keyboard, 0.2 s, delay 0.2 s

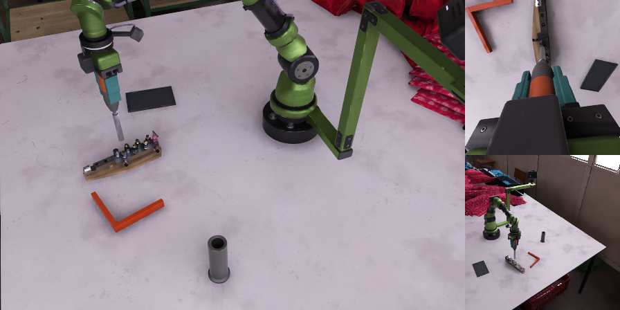R -292 625 845, 0 100 0, -61 0 79, 35. Camera 858, -1 70 71, 100 1 0

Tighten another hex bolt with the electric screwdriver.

> d1 f5 w3 x35
